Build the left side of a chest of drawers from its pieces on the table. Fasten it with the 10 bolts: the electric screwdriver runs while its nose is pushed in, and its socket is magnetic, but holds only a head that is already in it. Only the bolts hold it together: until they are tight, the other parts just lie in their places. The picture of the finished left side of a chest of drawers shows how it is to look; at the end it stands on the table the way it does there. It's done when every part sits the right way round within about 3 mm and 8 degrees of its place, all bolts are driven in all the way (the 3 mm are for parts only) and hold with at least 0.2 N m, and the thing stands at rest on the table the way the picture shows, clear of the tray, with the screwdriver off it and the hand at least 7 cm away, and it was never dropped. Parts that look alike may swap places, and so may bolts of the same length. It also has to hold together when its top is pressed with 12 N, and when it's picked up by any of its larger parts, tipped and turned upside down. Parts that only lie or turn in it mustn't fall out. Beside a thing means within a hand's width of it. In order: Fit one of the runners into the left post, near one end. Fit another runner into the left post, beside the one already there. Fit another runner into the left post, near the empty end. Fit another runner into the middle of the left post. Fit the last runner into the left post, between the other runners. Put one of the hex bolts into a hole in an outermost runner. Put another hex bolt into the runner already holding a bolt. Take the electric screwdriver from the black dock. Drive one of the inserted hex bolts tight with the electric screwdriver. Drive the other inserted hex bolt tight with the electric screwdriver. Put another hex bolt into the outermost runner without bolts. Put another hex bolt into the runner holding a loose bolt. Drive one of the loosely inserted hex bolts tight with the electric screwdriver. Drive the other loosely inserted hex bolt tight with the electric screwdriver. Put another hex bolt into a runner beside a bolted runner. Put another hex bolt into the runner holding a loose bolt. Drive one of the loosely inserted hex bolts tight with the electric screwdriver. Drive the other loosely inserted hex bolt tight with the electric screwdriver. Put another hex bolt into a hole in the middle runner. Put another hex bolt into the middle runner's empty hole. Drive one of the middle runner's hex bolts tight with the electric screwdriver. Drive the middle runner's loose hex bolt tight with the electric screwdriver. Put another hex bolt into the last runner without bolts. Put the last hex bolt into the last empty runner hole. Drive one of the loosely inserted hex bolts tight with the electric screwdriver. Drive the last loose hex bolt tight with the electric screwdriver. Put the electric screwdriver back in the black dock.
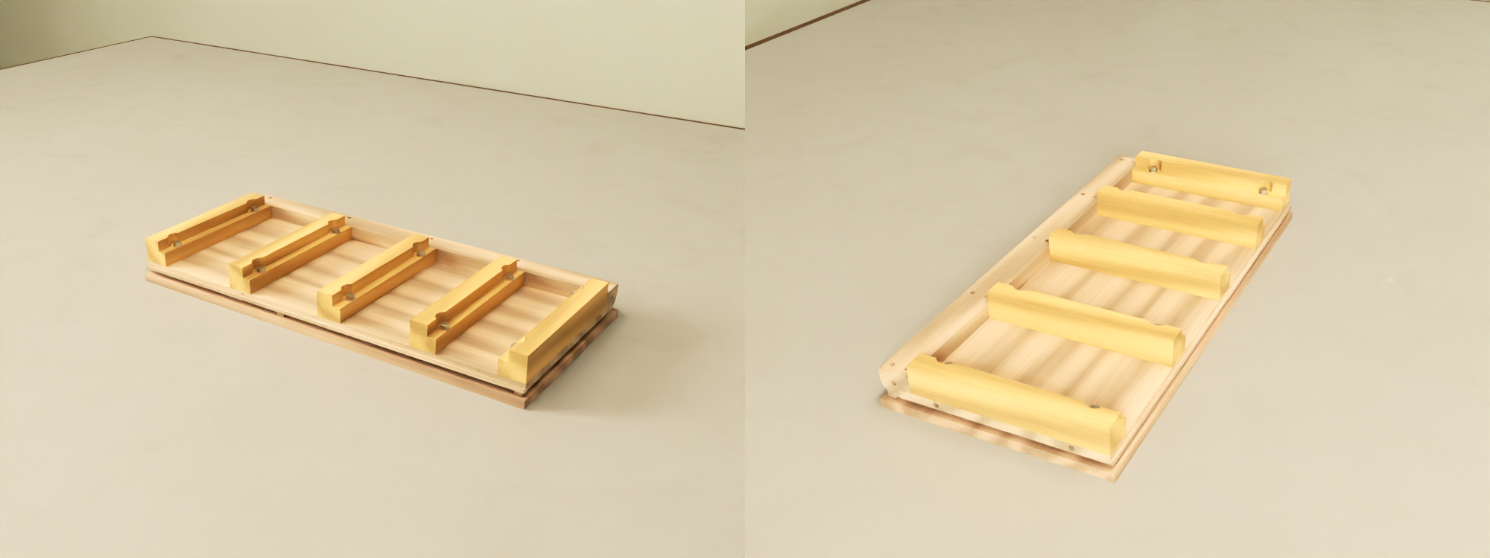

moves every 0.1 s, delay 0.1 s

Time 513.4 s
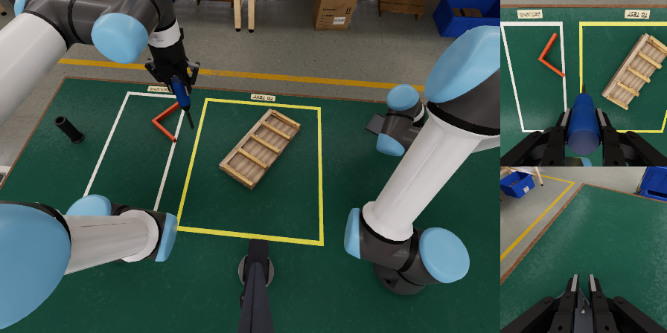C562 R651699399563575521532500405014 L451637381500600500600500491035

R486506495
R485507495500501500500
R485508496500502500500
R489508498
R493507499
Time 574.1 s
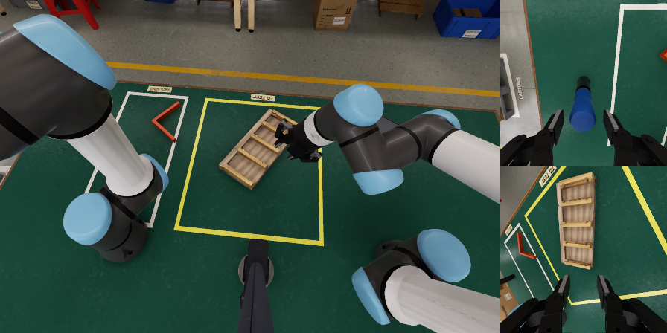C562 R523657347466591524574542447041 L337656389499600500600501491058

L500470501
L499476501
L499484500
L500492500
hold
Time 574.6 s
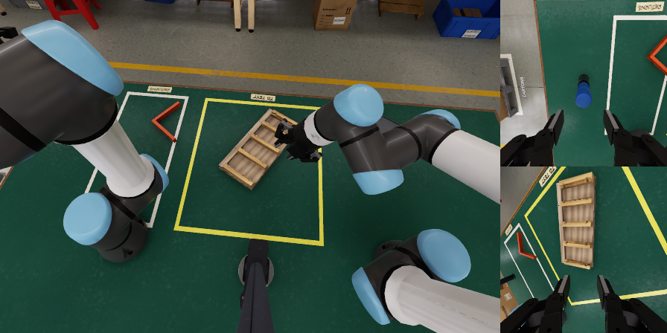C562 R523657347466591524574542447041 L337643389499600500600501491058

L500500500
hold
hold
hold
hold
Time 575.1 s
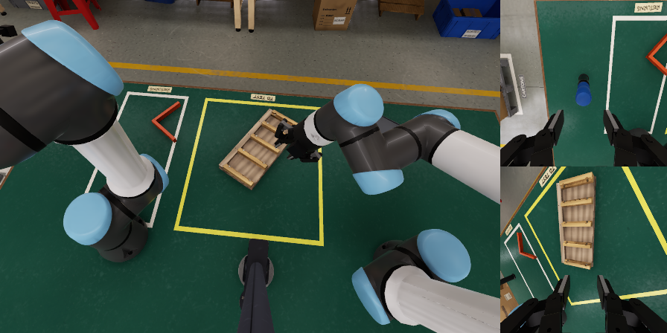C562 R523657347466591524574542447041 L337642389499600500600501491058

hold
hold
hold
hold
hold
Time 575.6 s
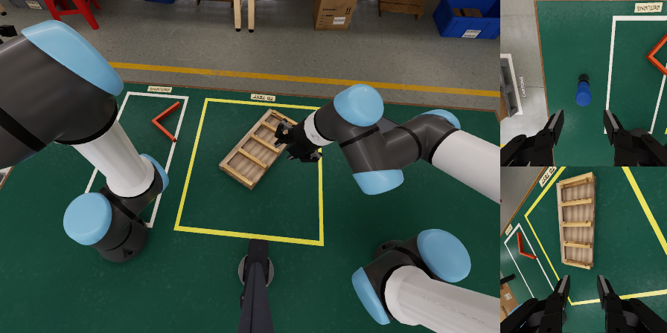C562 R523657347466591524574542447041 L337642389499600500600500491058

done
